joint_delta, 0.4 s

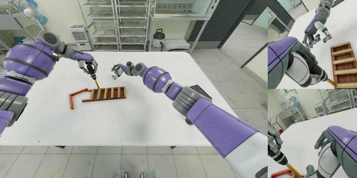R joints 83 7 -62 51 102 -30 14, 632 153 906, -21 85 -49, 97 24 0, 29, tips 16 17 107, 16 77 108, 6 43 74, -10 41 66. L joints 83 41 -34 67 84 -82 -51, 607 263 954, 2 -4 -100, -48 87 -4, 22, tips 16 -25 124, 24 -62 125, 7 -61 126, -10 -43 56. Torso joints 430. Base. Head 0 50. Camera 164 0 1308, 64 0 -77, 0 -100 0

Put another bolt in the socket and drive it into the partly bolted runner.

R500500500501500500500499t500501500m500500500r500500500 L500500500501500500501485t501477493i498508497m499512494r500500500
